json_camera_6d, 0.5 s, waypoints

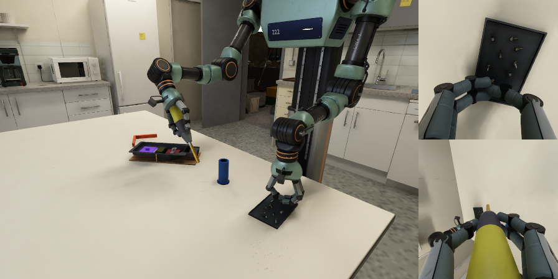R -84 -35 769, 40 89 -21, -48 40 78, 28, tips 0 -23 145, 12 23 146, -12 22 146. L 236 196 722, 5 94 32, -85 -13 51, 0, tips 0 4 129, 12 -4 130, -12 -2 129. Base. Camera 1221, 0 -94 -35
{"right": {"position": [-0.084, -0.035, 0.769], "rotation": [-0.782, 0.215, -0.585, -0.475, 0.402, 0.782], "gripper": 0.028, "thumb": [0.000, -0.023, 0.145], "index": [0.012, 0.023, 0.146], "middle": [-0.012, 0.022, 0.146]}, "left": {"position": [0.236, 0.196, 0.722], "rotation": [-0.524, 0.303, -0.796, -0.850, -0.127, 0.511], "gripper": 0.000, "thumb": [0.000, 0.004, 0.129], "index": [0.012, -0.004, 0.130], "middle": [-0.012, -0.002, 0.129]}, "base": [0.000, 0.000, 0.000]}

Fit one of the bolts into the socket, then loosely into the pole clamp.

{"right": {"position": [-0.084, -0.036, 0.769], "rotation": [-0.782, 0.214, -0.586, -0.476, 0.401, 0.782], "gripper": 0.014, "thumb": [0.000, 0.001, 0.136], "index": [0.012, 0.002, 0.139], "middle": [-0.012, 0.002, 0.138]}, "left": {"position": [0.232, 0.178, 0.717], "rotation": [-0.531, 0.301, -0.792, -0.846, -0.138, 0.514], "gripper": 0.000, "thumb": [0.000, -0.001, 0.126], "index": [0.012, 0.001, 0.127], "middle": [-0.012, 0.001, 0.127]}, "base": [0.000, 0.000, 0.000]}
